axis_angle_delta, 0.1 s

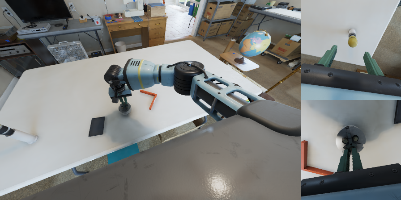R 560 1 78, 1 -1 -100, 12 99 -1, 9. L 547 534 287, 0 0 -100, -100 -4 0, 70. Base. Head -20 53. Camera 168 -26 577, 56 -21 -80, -34 -94 0

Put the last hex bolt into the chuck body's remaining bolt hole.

right position: -0.1 0.2 -0.2; rotation: 0.89 0.46 0.08 0.5; gripper: 0.9
left position: 0.0 0.1 0.0
base: 0.0 0.0 0.0
